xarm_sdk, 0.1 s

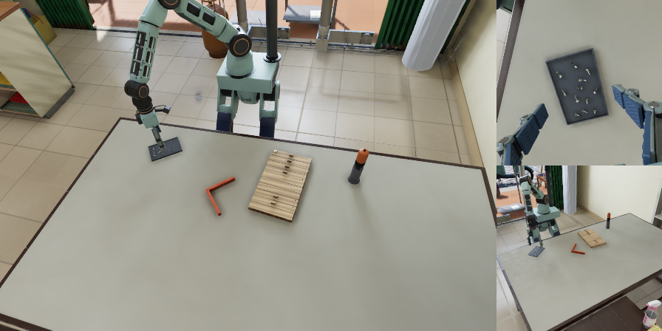R 446 -281 72, 0 0 -100, 81 59 0, 110. Base. Camera 1196 396 1025, -57 -20 -80, -24 97 -8
arm.set_servo_cartesian([445.8, -281.2, 72.2, 179.9, 0.0, 125.9])
arm.set_gripper_position(680)
base.move(0.0, 0.0, 0.0)

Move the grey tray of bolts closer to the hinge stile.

arm.set_servo_cartesian([446.9, -280.7, 67.7, 180.1, 0.2, 125.9])
base.move(0.0, -0.1, 0.0)
